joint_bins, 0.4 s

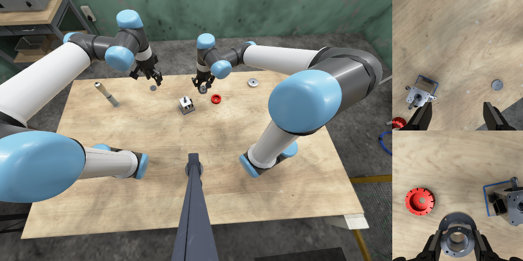R joints 25 10 110 120 90 13, 466 -82 148, 0 0 -100, -20 98 0, 41. L joints 15 -9 111 103 90 -25, 435 184 261, 1 0 -100, 64 77 0, 66. Camera -103 -4 839, 38 -2 -92, -6 -100 0

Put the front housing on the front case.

156 135 106 113 128 129 94 85 113 139 124 127 121 199
